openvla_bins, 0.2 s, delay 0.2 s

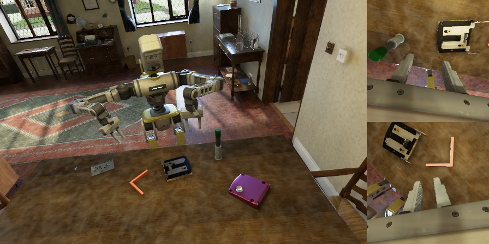R -354 98 1168, 50 78 37, -51 61 -61, 24. L 58 26 1142, 11 82 56, -99 9 6, 55. Base. Camera 987, -11 -82 -57

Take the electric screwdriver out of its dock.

128 128 128 128 128 128 56 160 124 141 126 115 118 128 128 128 128
